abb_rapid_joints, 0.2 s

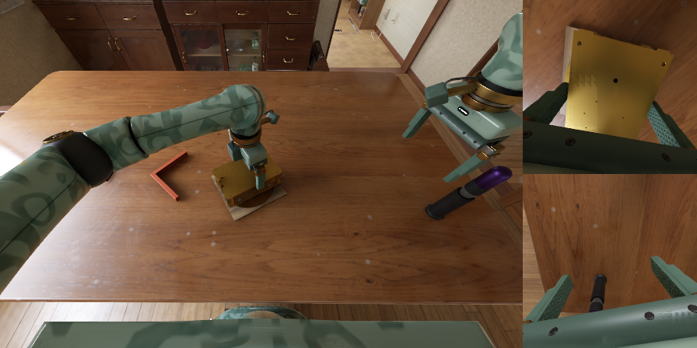R joints 76 67 -52 116 -144 138 68, 437 -343 223, 0 0 -100, 97 26 0, 110. L joints 78 15 -78 88 106 -115 48, 499 31 82, 1 -2 -100, -87 -49 0, 107. Torso joints 271. Base. Head 0 55. Camera 166 0 535, 57 0 -82, 0 -100 0
T_ROB_R: MoveAbsJ [75.6,66.7,-52.1,115.7,-144.4,137.5,68.5], vmax, fine, tool0;
T_ROB_R: g_MoveTo 110.0;
T_ROB_L: MoveAbsJ [78.1,15.2,-78.3,88.4,106.0,-114.7,47.6], vmax, fine, tool0;
T_ROB_L: g_MoveTo 107.1;
Set_torso [271.4];
Set_base [0.0,0.0,0.0];
Set_head [-0.1,55.0];

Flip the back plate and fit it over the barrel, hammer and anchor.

T_ROB_R: MoveAbsJ [75.6,66.8,-52.0,115.8,-144.3,137.5,68.5], vmax, fine, tool0;
T_ROB_L: MoveAbsJ [78.2,15.0,-78.2,87.8,105.9,-114.6,47.2], vmax, fine, tool0;
T_ROB_L: g_MoveTo 96.9;
